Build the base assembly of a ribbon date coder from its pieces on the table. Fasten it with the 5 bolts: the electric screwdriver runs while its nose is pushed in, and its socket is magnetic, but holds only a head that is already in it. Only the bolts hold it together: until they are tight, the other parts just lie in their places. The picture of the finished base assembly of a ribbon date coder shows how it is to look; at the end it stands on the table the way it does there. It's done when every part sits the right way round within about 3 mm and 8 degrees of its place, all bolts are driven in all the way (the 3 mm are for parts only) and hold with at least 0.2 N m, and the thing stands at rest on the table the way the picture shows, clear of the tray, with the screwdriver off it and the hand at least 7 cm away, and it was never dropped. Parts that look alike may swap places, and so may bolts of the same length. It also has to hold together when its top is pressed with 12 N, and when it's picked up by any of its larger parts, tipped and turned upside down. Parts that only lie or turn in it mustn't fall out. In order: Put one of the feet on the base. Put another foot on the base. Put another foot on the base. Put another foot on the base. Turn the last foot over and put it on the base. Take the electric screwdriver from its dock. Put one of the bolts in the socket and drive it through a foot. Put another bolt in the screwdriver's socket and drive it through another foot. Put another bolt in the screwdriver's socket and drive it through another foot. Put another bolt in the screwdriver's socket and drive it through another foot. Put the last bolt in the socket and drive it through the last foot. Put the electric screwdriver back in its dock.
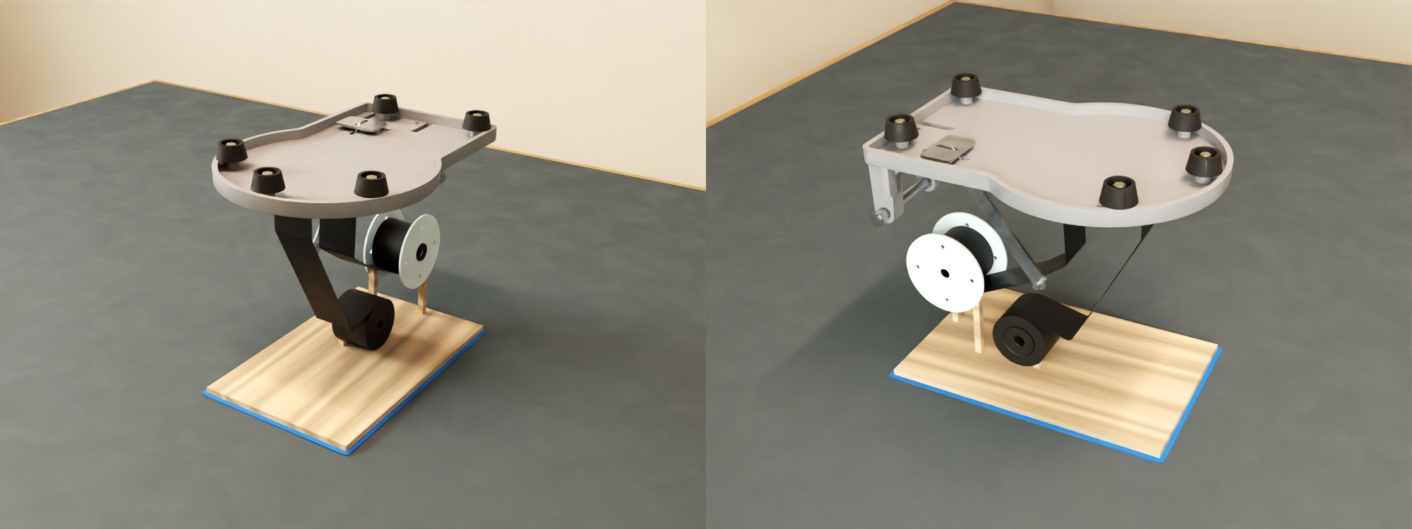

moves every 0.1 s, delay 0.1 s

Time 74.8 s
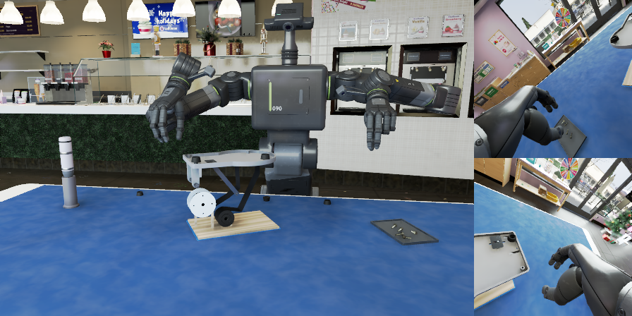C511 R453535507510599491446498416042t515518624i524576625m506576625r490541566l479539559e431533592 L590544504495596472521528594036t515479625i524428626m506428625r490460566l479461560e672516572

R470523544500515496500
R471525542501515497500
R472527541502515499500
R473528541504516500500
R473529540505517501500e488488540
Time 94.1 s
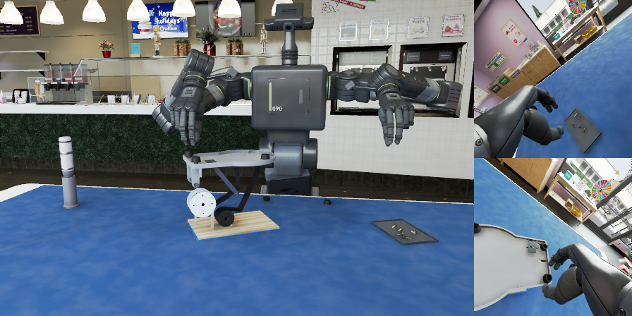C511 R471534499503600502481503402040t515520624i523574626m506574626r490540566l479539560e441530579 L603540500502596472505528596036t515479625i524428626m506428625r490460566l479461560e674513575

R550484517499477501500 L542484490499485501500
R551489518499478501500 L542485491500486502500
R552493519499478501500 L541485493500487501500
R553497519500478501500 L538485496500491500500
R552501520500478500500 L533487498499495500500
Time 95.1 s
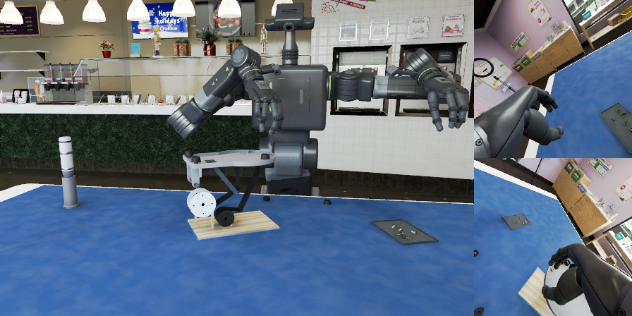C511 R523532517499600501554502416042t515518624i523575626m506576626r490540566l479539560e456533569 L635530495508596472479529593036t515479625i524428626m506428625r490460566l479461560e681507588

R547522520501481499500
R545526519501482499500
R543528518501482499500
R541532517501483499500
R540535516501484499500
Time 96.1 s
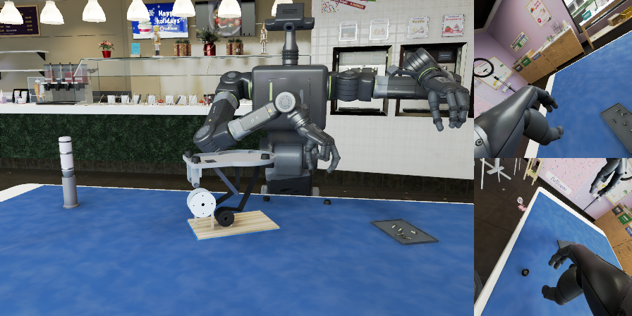C511 R564565532499600504591502458042t515518624i523575626m506576626r490540566l479539560e476550569 L635530495508596472479529593036t515479625i524428626m506428625r490460566l479461560e681507588

R517539508
R510530504
R504520503
R501510502
R499504501499500500500
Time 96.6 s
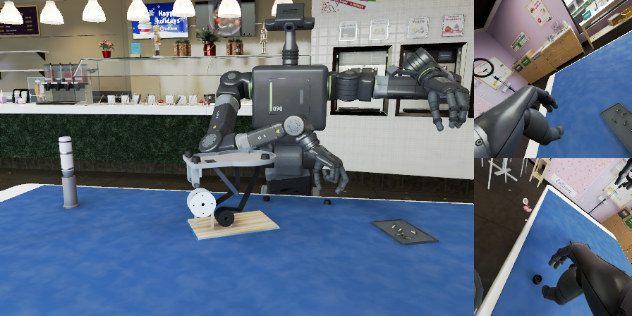C511 R571581535500600505592502462042t515518624i523575626m506576626r490540566l479539560e480557574 L635529495508596472479529593036t515479625i524428626m506428625r490460566l479461560e681507588

R499500500
L499499501
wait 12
R499500502t500502500i500499500m500499500
R499503505t500506499i500497499m500497499r500500499l500500499
R499506508t500508499i500495499m500496499r500500497l500500497
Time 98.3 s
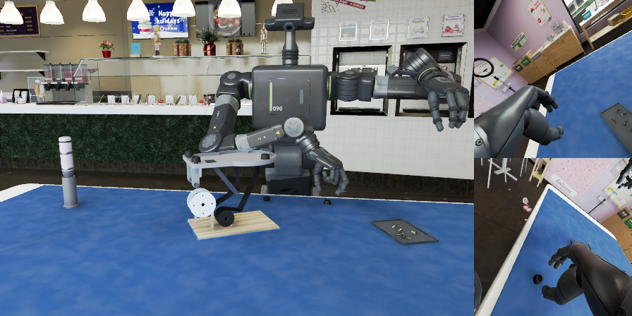C511 R571582535500600504592502462042t515519624i523575626m506575626r490540566l479539560e480558575 L635530495508596472479529593036t515479625i524428626m506428625r490460566l479461560e681507588

R500511507t500507499m500496499
R500514504r500500497l501500497
R499516502t500496501i500502501m500501501r500500502l500500502
R499514501m500501501r500500502l500500502
R499510501r500501503
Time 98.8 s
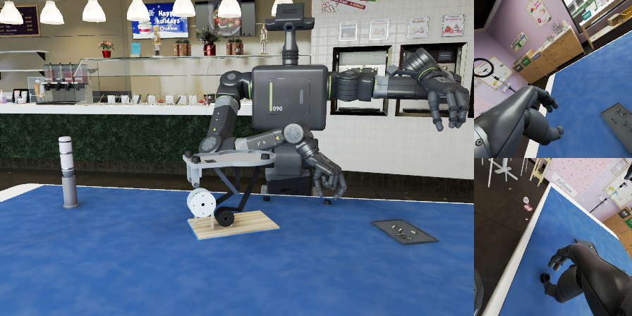C511 R571587537500600504592502462030t515526623i523571625m506571625r490540563l479539557e480561577 L635530495508596472479529593036t515479625i524428626m506428625r490460566l479461560e681507588

R499506501l500500501
Rr500500501l500500501
hold
Rt500502500i500497500m500498500
Rt500505500i500494500m500495500
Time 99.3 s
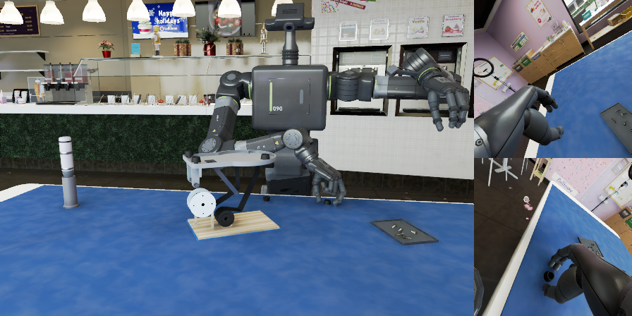C511 R570591537500600504592502462036t515522624i523572626m506572626r490540566l479539559e479562579 L635530495508596472479529593036t515479625i524428626m506428625r490460566l479461560e681507588

Rt500505500i500494500m500495500
Rt500505500i500494500m500494500
Rt500504500i500494500m500494500
Rt500504500i500494500m500494500
Rt500504500i500494500m500494500
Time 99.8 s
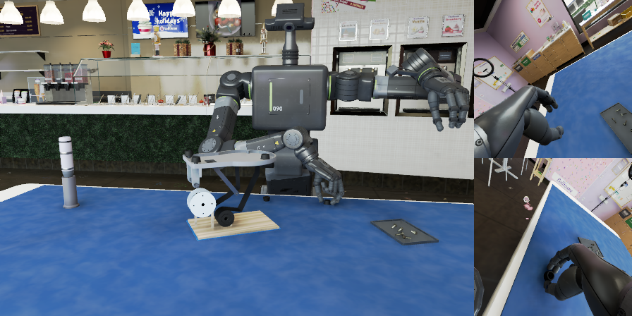C511 R570591537500600504592502462020t515528624i523563626m506564626r490540566l479539559e479562579 L635530495508596472479529593036t515479625i524428626m506428625r490460566l479461560e681507588

Rt500504500i500494500m500494500
Rt500501500i500498500m500499500
Rt500505498i500497498m500498498r500500499l500500499
Rt501509497i499497498m500497498r500500497l501500497
hold
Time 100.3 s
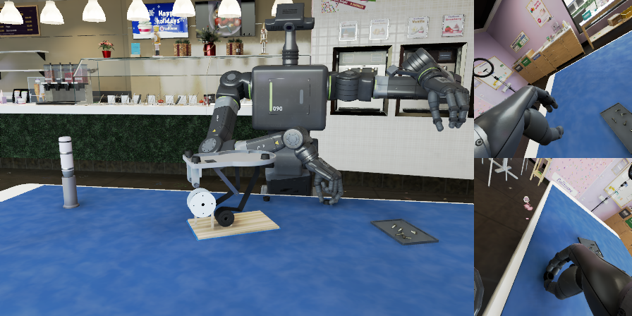C511 R571591537500600504592502462015t515529625i524559626m506560626r490540566l479539559e479562578 L635530495508596472479529593036t515479625i524428626m506428625r490460566l479461560e681507588

Ri499495499m500496499r500500497l501501497
Rr500500497l500500497
hold
Rr500500497l500500498
hold
Rr499501498l500501499
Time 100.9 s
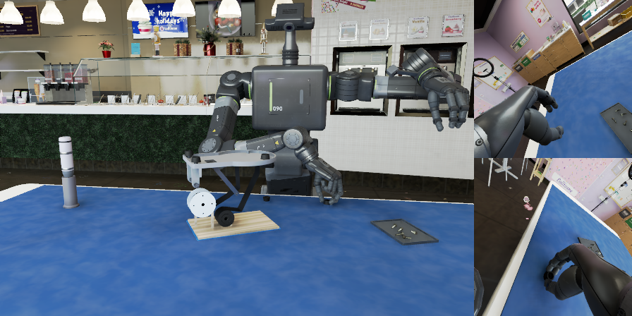C511 R571591537500600504592502462014t515531624i524559626m507560626r491540560l479539554e479562578 L635530495508596472479529593036t515479625i524428626m506428625r490460566l479461560e681507588

Rl500501499
Rl500501499
Rr500501499l500501499
hold
Rr500501499
Rr500501499
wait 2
R500496501
R499490500
R496477497500503500500t501507499
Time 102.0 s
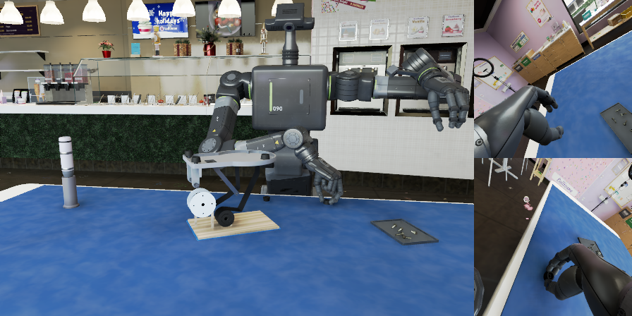C511 R571590537500600504592502462013t515531624i524559626m507560626r490542557l478541552e479562578 L635530495508596472479529593036t515479625i524428626m506428625r490460566l479461560e681507588

R491466493500505500500
R483458487499508500500
R476456482499510500500t501508498e488480486
R473456479499511500500
R471457477499511500500
